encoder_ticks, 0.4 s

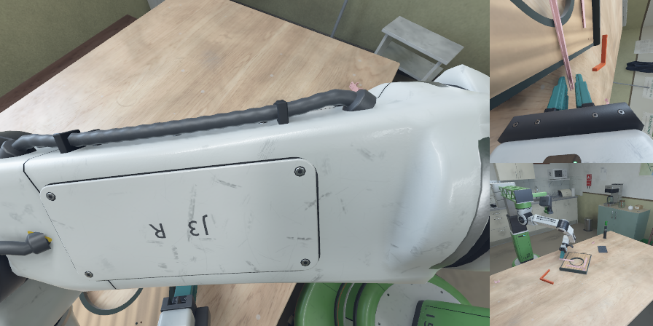R joints -30 88 -137 99 -97 102 94, 572 202 33, 52 -66 -54, 34 -42 84, 18. Torso joints 390. Base. Head -57 63. Camera 476 142 531, 24 -38 -89, -84 -54 0
1708,3046,493,3172,944,3204,3122,18,390,0,0,2048,1396,2768

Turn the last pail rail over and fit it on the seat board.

1713,3043,486,3171,936,3198,3119,15,390,0,0,2048,1396,2768
